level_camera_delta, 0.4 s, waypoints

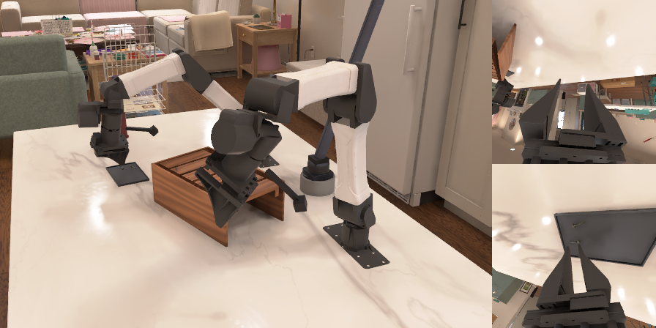R -390 648 1537, -22 94 24, 49 32 -81, 16. L -38 486 882, -56 80 19, -33 0 -95, 45. Camera 1443, 0 40 92, 100 0 0

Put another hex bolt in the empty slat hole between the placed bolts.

R502502500520432485500 L500500500
